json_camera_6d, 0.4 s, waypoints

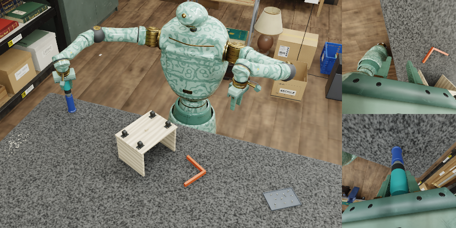R -578 -151 1907, -11 56 82, -93 23 -28, 37. L 308 -43 1639, -2 74 67, -66 49 -57, 42. Base. Camera 2087, 2 -75 -66
{"right": {"position": [-0.578, -0.151, 1.907], "rotation": [0.340, 0.798, -0.497, -0.934, 0.226, -0.276], "gripper": 0.037}, "left": {"position": [0.308, -0.043, 1.639], "rotation": [0.750, 0.453, -0.483, -0.662, 0.491, -0.567], "gripper": 0.042}, "base": [0.000, 0.000, 0.000]}

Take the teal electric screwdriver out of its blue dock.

{"right": {"position": [-0.577, -0.181, 1.880], "rotation": [0.341, 0.798, -0.496, -0.935, 0.231, -0.270], "gripper": 0.000}, "left": {"position": [0.309, -0.043, 1.640], "rotation": [0.750, 0.453, -0.483, -0.661, 0.490, -0.568], "gripper": 0.042}, "base": [-0.001, 0.000, 0.000]}
